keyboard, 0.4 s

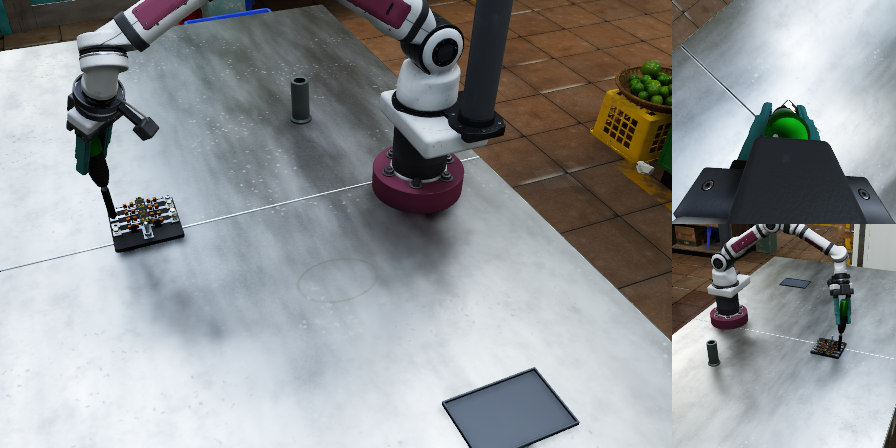R -393 581 875, -36 88 30, 47 -11 88, 31. Camera 728, 0 63 77, 100 0 0

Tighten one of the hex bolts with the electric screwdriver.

> a1 r1 w7 k3 x31
